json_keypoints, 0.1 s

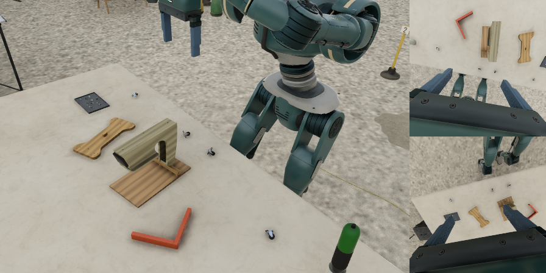R 293 -297 491, 0 0 -100, 0 100 0, 110. L 480 18 462, 0 0 -100, 0 -100 0, 110. Base. Camera 949 721 800, -49 -64 -60, -79 61 0
{"right": {"points": [292.3, -296.7, 610.6, 292.4, -361.8, 490.7, 292.6, -231.8, 490.6]}, "left": {"points": [480.5, 18.1, 582.1, 480.4, -46.6, 461.9, 480.3, 83.4, 462.3]}, "base": [0.0, 0.0, 0.000]}

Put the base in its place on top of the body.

{"right": {"points": [292.3, -296.1, 610.8, 292.4, -361.3, 490.9, 292.6, -231.3, 490.7]}, "left": {"points": [480.5, 18.6, 582.1, 480.5, -46.1, 462.0, 480.3, 83.9, 462.3]}, "base": [19.4, -26.4, -0.002]}
